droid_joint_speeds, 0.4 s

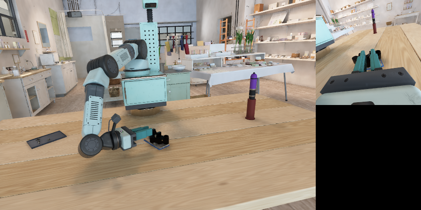R joints 29 94 15 49 38 108 33, 460 -50 73, -37 93 -5, 93 37 0, 16. Camera 1149 -133 392, -94 18 -29, 20 98 -6

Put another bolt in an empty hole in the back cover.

[0.44, -0.64, -0.19, 1.08, 0.15, -0.89, -0.32, 0.83]
